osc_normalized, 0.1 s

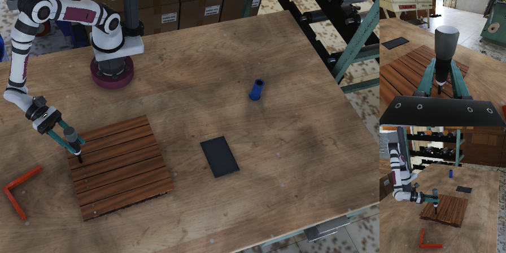R 393 -187 172, 77 56 -31, 59 -81 0, 29. Camera 1003 -117 1210, -47 24 -85, 32 94 8

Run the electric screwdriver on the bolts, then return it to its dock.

[-0.004, 0.002, -0.002, 0.004, 0.002, 0.068, 0.99]
